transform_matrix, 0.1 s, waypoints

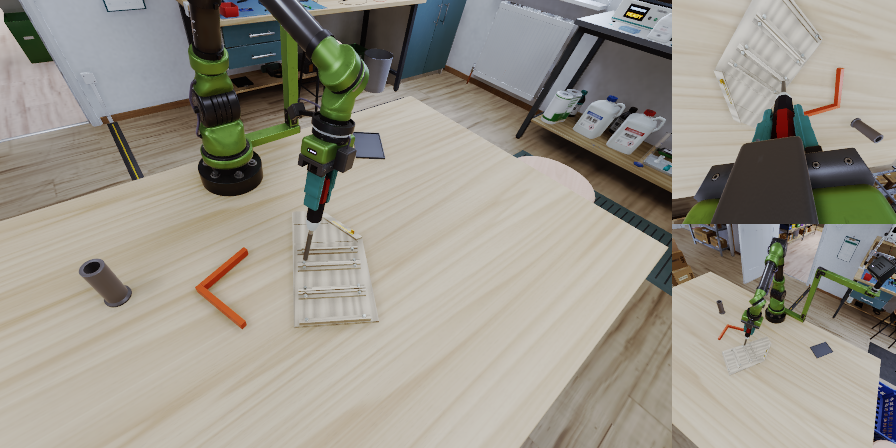R 364 41 189, 7 -22 -97, 33 -92 23, 28. Camera 703 -203 584, -50 44 -74, 59 80 8
matrix: 0.942 0.329 0.072 0.364 0.336 -0.916 -0.220 0.041 -0.006 0.231 -0.973 0.189; gripper: 0.028

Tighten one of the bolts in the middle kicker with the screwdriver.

matrix: 0.941 0.336 0.033 0.380 0.337 -0.937 -0.090 0.016 0.001 0.095 -0.995 0.196; gripper: 0.000
